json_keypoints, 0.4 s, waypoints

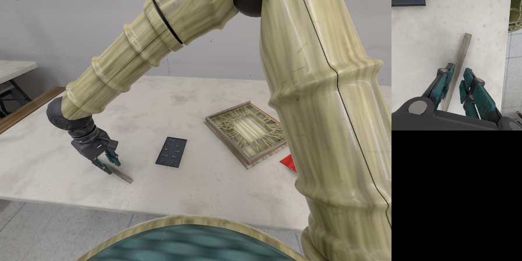R 386 352 809, 0 0 -100, -92 39 0, 25. Base. Head 6 44. Camera 131 8 1264, 71 8 -70, 11 -99 0
{"arm": {"points": [386.3, 352.2, 928.7, 407.1, 343.6, 808.7, 365.7, 361.0, 808.7]}, "base": [0.0, 0.0, 0.000], "head": [0.109, 0.775]}

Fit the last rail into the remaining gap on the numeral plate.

{"arm": {"points": [390.1, 363.4, 899.5, 410.8, 355.0, 779.5, 369.8, 372.2, 779.5]}}
